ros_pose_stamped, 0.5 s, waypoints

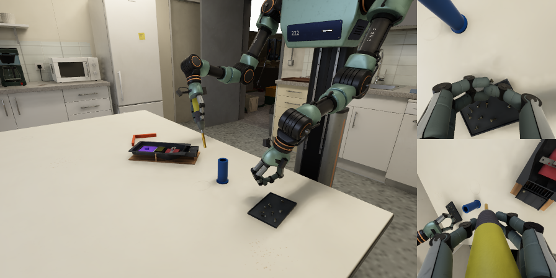R 547 -208 970, 14 44 -89, -29 -84 -46, 28, tips 0 -22 146, 12 23 146, -12 22 146. L 537 123 814, 9 -32 -94, -91 35 -20, 0, tips 0 5 128, 12 -4 130, -12 -1 129. Base. Camera 1102 527 1221, -59 -73 -35, -78 63 0
right_pose: {position: {x: 0.5468, y: -0.2082, z: 0.9702}, orientation: {x: -0.957, y: 0.162, z: -0.035, w: 0.237}}
right_gripper: {position: 0.0279}
right_thumb: {thumb_x: 0.0000, thumb_y: -0.0224, thumb_z: 0.1455}
right_index: {index_x: 0.0115, index_y: 0.0232, index_z: 0.1463}
right_middle: {middle_x: -0.0115, middle_y: 0.0221, middle_z: 0.1464}
left_pose: {position: {x: 0.5367, y: 0.1228, z: 0.8144}, orientation: {x: 0.547, y: -0.820, z: 0.160, w: 0.054}}
left_gripper: {position: 0.0000}
left_thumb: {thumb_x: 0.0000, thumb_y: 0.0046, thumb_z: 0.1282}
left_index: {index_x: 0.0115, index_y: -0.0036, index_z: 0.1296}
left_middle: {middle_x: -0.0115, middle_y: -0.0015, middle_z: 0.1292}
base: {forward: 0.0000, left: 0.0000, turn_left: 0.000}

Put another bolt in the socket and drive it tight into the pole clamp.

right_pose: {position: {x: 0.5453, y: -0.1542, z: 0.9880}, orientation: {x: -0.949, y: 0.100, z: -0.041, w: 0.297}}
right_gripper: {position: 0.0130}
right_thumb: {thumb_x: 0.0000, thumb_y: 0.0009, thumb_z: 0.1359}
right_index: {index_x: 0.0115, index_y: 0.0025, index_z: 0.1385}
right_middle: {middle_x: -0.0115, middle_y: 0.0031, middle_z: 0.1401}
left_pose: {position: {x: 0.5352, y: 0.1080, z: 0.8207}, orientation: {x: 0.678, y: -0.702, z: 0.186, w: 0.114}}
left_thumb: {thumb_x: 0.0000, thumb_y: -0.0031, thumb_z: 0.1230}
left_index: {index_x: 0.0115, index_y: 0.0034, index_z: 0.1255}
left_middle: {middle_x: -0.0115, middle_y: 0.0040, middle_z: 0.1260}
base: {forward: 0.0001, left: -0.0001, turn_left: 0.000}
